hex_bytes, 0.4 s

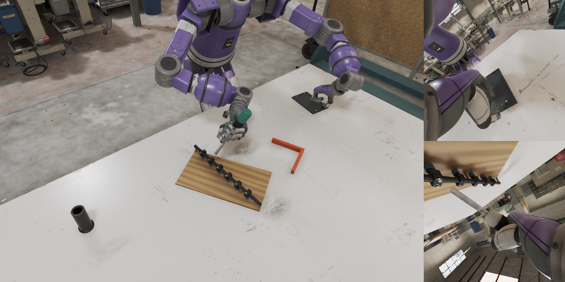R 26 633 692, -72 -27 -64, 55 33 -76, 0, tips 35 64 103, 20 37 68, 5 37 68, -9 34 61. L 501 812 1088, -1 100 2, 53 3 -85, 2, tips 17 -35 107, 19 -59 108, 6 -43 74, -10 -41 66. Base. Camera 1596, 0 69 72, 100 -1 0

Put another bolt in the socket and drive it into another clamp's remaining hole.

800800800800800800FFF80080080080080080080080080080080080087E8018A1800800800FC6800800800800800800800800800800800800800800800
